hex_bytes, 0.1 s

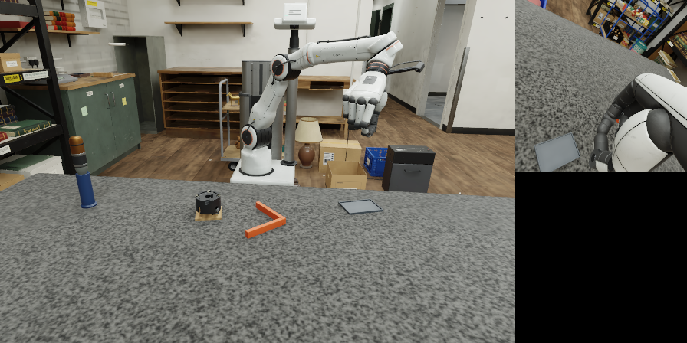R 334 265 968, -1 100 -5, -59 -4 -80, 0, tips 25 58 154, 26 75 156, 10 62 95, -15 60 84, -30 58 76. Base. Camera 487, 0 36 93, 100 -1 0

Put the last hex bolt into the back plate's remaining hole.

80B805721800800800FF1800800800800800800800800800800800800800800800800800800
